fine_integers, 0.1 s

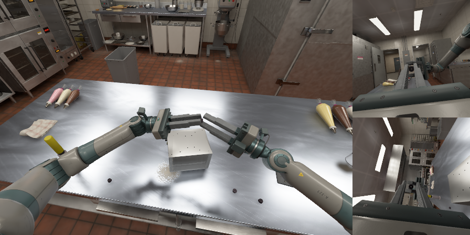R 548 -34 352, 42 90 13, 0 14 -99, 34. L 545 -5 358, 0 -96 29, -100 0 0, 18. Camera 137 12 752, 71 11 -69, 15 -99 0
54835,-3359,35234,-14043,3597,-3131,3430,54542,-545,35796,9914,-9869,13324,1777

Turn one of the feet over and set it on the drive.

54866,-3114,35180,-14060,3598,-3118,3430,54528,-569,35804,9916,-9873,13324,958
